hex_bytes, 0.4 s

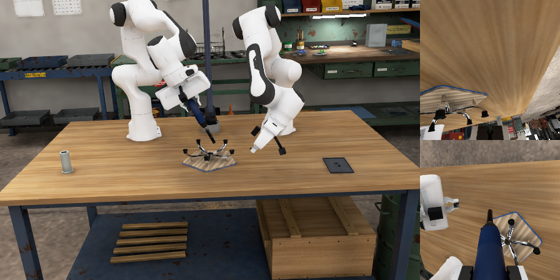R -84 424 1493, 44 90 1, -90 44 -1, 31. L 154 621 1508, -62 78 0, -22 -18 -96, 3. Camera 1493, -1 36 93, 100 4 0

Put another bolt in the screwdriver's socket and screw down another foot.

8017F980C800800800FF94FC9759DF7AA65E57EFFF
